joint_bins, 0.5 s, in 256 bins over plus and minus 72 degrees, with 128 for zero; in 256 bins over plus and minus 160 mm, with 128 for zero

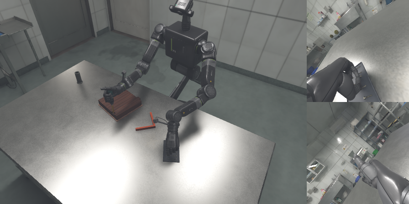R joints 53 -5 -26 60 -34 -17 137, 763 23 225, 64 77 4, 77 -64 6, 0, tips 67 94 79, 22 48 75, 5 42 72, -11 39 70, -29 45 73. L joints 62 33 -43 52 22 -65 52, 684 433 13, 4 3 -100, -77 -63 -5, 0, tips 18 -39 107, 19 -52 108, 6 -45 64, -10 -42 57, -22 -42 52. Torso joints 230. Base. Camera 1249 845 1059, -53 -51 -68, -69 72 1

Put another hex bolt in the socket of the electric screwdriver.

128 128 128 128 128 128 128 0 128 128 128 128 128 128 128 128 128 128 128 128 128 128 128 128 128 128 128 128 128 128 1 128 128 128 128 128 128 128 128 128 128 128 128 128 128 128 128 128 128 128
